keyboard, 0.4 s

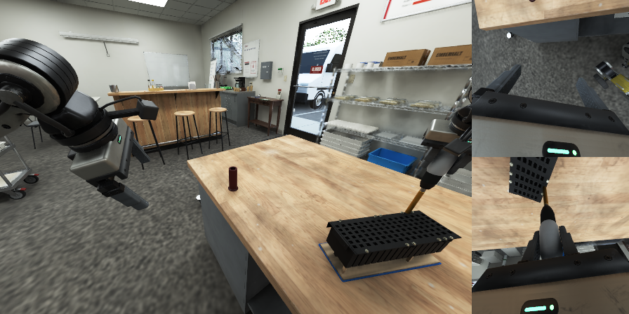R 530 205 356, 30 91 30, -71 0 71, 34. L -197 190 274, 10 91 41, 31 36 -88, 108. Base. Camera 479, 0 45 89, 100 0 0

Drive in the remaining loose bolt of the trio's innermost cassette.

R> a16 r20 w4 k2 l3 x10
